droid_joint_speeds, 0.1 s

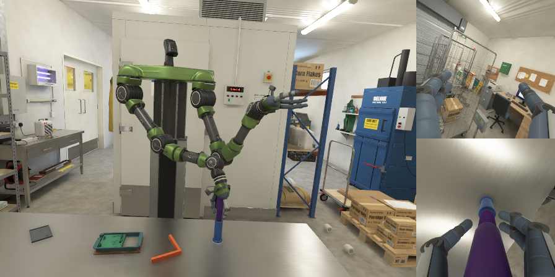R joints -57 40 49 -22 -54 -145, 474 331 906, 0 0 -100, -87 -50 0, 45, tips 0 -32 146, 12 30 146, -12 31 147. L joints 41 25 126 40 -46 73, 565 606 1463, 59 77 23, 73 -64 25, 118, tips 0 68 145, 12 -67 146, -12 -67 147. Torso joints 699. Base. Camera 1471 210 1433, -98 4 -17, 3 100 6

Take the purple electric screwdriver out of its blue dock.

[0.00, 0.00, 0.00, 0.00, 0.00, 0.00, 0.65, 0.000, 0.000, 0.000, 0.000, 0.000, 0.000, 0.000, 0.000, 0.000, 0.00, 0.00, 0.00, 0.00, 0.00, 0.00, 0.07, 0.000, 0.000, 0.000, 0.000, 0.000, 0.000, 0.000, 0.000, 0.000, 0.000, 0.000, 0.000, 0.00]
